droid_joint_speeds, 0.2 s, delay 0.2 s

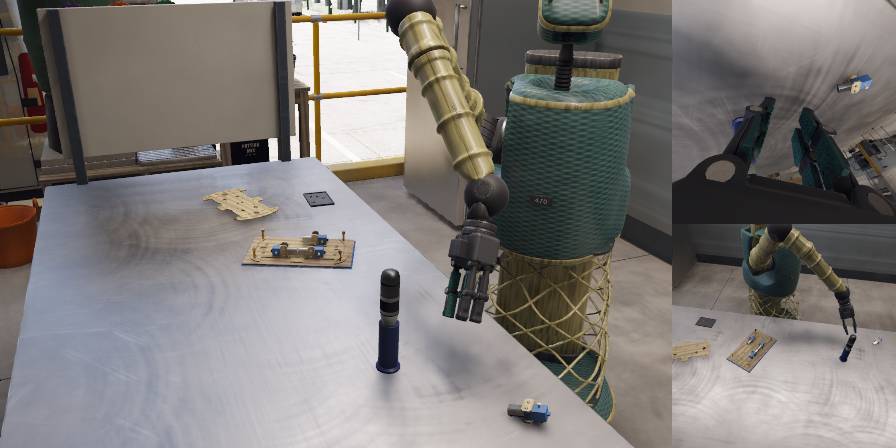R joints 140 11 31 109 -92 -32 -44, 816 -45 110, 57 1 -82, 58 70 41, 34. Torso joints 454. Base. Camera 1883 200 750, -83 -40 -39, -43 90 -1

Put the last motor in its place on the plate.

[-0.24, -0.30, 0.10, -0.17, -1.14, -0.24, 0.28, 0.69, 0.000, 0.000, 0.000, 0.00]
